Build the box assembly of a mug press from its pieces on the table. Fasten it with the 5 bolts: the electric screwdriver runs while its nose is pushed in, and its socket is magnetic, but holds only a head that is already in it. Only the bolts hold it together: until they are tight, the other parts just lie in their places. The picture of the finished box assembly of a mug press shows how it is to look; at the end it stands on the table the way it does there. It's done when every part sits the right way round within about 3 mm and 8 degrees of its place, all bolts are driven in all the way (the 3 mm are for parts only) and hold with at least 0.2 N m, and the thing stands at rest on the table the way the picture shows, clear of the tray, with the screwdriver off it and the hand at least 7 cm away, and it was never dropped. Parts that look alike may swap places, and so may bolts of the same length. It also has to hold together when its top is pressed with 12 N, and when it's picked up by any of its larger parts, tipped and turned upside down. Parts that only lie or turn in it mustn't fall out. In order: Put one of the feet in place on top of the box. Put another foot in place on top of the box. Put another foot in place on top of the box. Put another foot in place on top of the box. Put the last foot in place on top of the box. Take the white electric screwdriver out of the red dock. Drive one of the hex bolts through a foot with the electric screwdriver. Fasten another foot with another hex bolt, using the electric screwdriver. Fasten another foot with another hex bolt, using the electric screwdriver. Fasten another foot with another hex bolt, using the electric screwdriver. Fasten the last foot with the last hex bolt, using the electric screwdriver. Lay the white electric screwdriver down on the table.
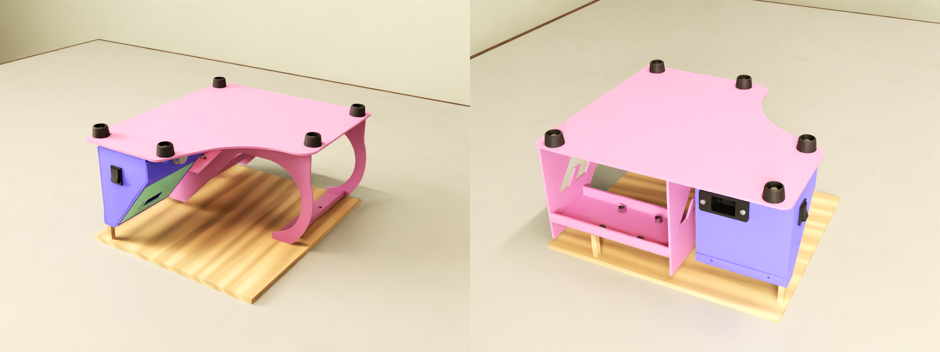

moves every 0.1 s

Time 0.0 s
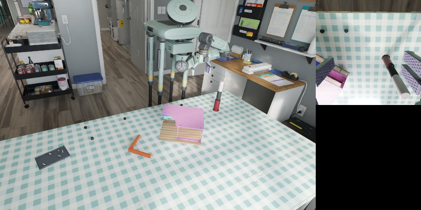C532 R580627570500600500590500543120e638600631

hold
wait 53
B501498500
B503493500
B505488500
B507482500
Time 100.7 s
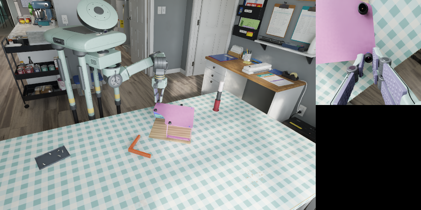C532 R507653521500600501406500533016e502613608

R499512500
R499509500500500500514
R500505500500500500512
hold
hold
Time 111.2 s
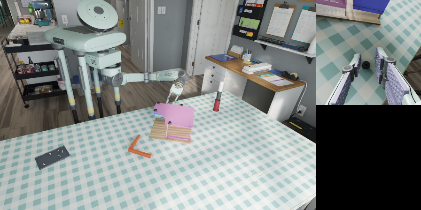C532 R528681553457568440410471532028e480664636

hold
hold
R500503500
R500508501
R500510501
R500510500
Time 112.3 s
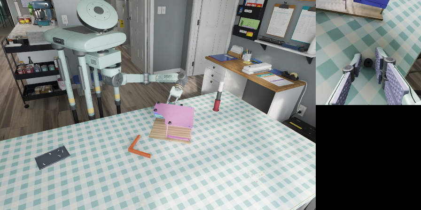C532 R528686554457568440410471532023e479667636

hold
hold
hold
hold
R500500500500500500490
hold
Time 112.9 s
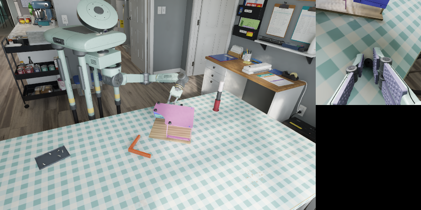C532 R528686554457568440410471532018e479667636

hold
hold
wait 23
R500497500
R500492501
R501486499502500499500
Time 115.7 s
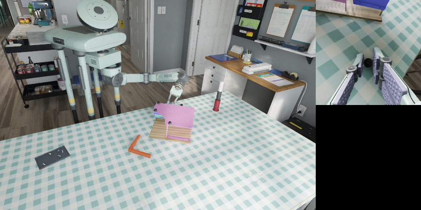C532 R528683554457568440410471531017e479666636

R501481494504500498500
R502476487507501497500
R502471479512501495500
R502467473516501493500e526451487
R501464468518502491500
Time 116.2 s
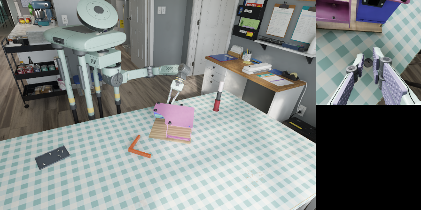C532 R529668544464583457407474527017e489649632

R501464466518502491500
R501463465519501491500
R502461465519501491500e521428459
R502461467520502491500
R502468466519502491500e513443447
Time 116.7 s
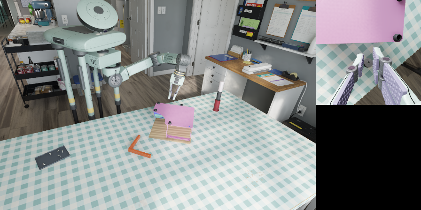C532 R529648525480597491404482523017e501615611

R504480460519502491500
R505494459519501491500
R506504462517501492500
R505512472513501493500
R503518484510501495500
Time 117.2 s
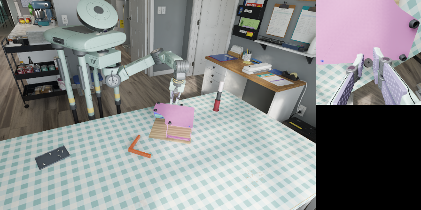C532 R530648506495598521403490521017e506600580

R501519493507501497500
R500516497
R499512499501500499500
R499509500
R499507499
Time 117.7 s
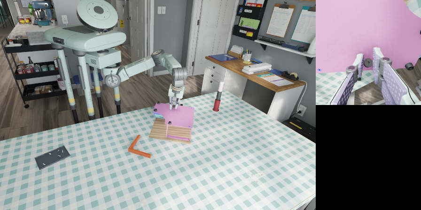C532 R530655505497597526403492521017e507602576

hold
hold
hold
hold
R500500500500500500514
R500500500500500500512
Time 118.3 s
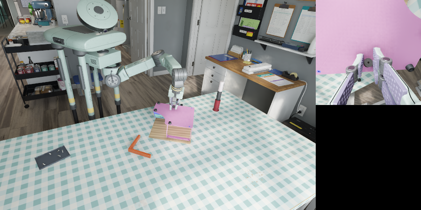C532 R530655505497597526403492521021e507603576

hold
hold
hold
R501498500498501502500
R502494500494502504500
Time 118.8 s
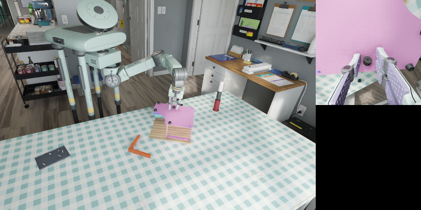C532 R530655505496597525403491522030e507603576

R502494502486504509500
R501496504478506514500
R502498505472507517500
R503498505469508517500
R502499505469507515500
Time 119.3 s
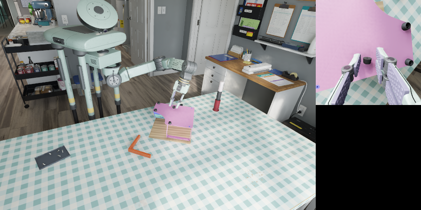C532 R531653507471595487411478539030e509617593

R502500505471506514500
R502501505477505511500
R501500504484503507500
R500500502492502504500
R500500501
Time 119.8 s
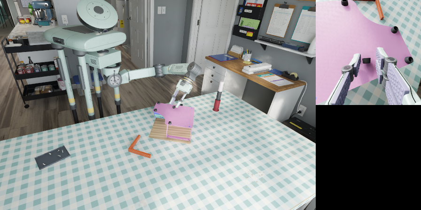C532 R532653509453578458418479554030e509634602

hold
hold
hold
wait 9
R500501500500499500500
R500503499500496500500
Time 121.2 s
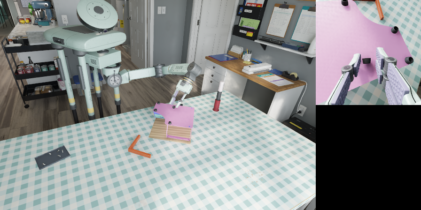C532 R532653509453577458418479553030e509635602

R500505499500493500500
R500505499499493500500
R500504500499495500500
R500502500
hold
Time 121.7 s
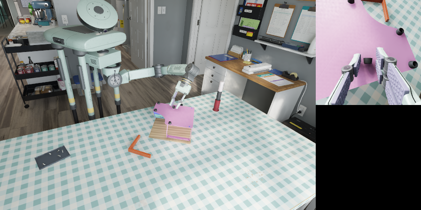C532 R532655508457577453413479546030e507636606

R500500500500500500482
hold
hold
hold
hold
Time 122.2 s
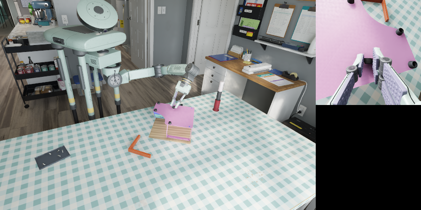C532 R532655508457577453413479546017e507636606

hold
R500501499500500500492
hold
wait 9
R500500500501500499500
R500498499503500497500
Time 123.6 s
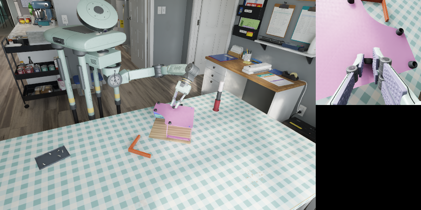C532 R532655508457577453413479546017e507636606

R499495498507501495500
R498495498515503490500
R497498497523504485500
R497499496528504482500
R498500495529504481500
